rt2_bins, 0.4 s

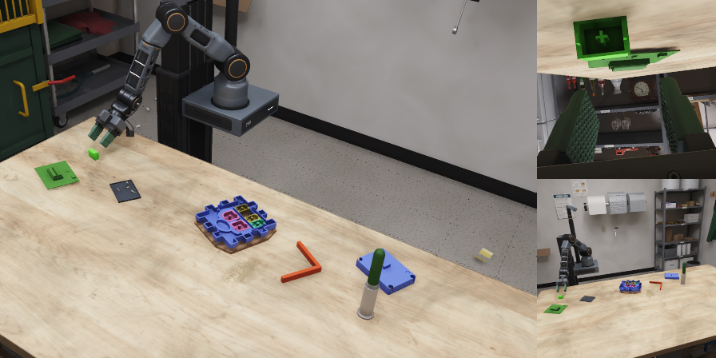R -182 -496 838, -11 -79 -60, 99 -11 -4, 54. Base. Camera 1252 -1846 1964, -39 74 -55, 85 51 8

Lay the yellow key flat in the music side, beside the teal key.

0 117 129 123 130 120 112 109 128 128 128
